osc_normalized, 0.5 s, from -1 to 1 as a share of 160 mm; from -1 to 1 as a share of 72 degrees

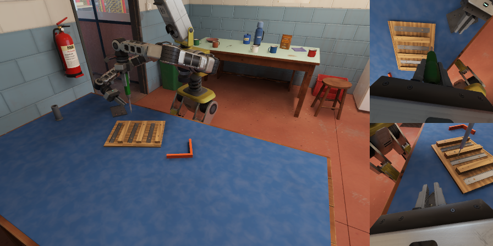R 396 -217 73, -33 77 -55, 84 50 20, 15. L 426 -73 273, 1 0 -100, -83 -56 -1, 28. Base. Camera 977 959 734, -59 -60 -55, -71 70 -1

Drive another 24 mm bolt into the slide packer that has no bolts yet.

[-0.077, -0.368, -0.115, -0.331, -0.275, 0.228, 0.82, 0.226, 0.593, -0.087, 0.000, 0.000, 0.000, 1.00, 0.000, 0.000, 0.000]
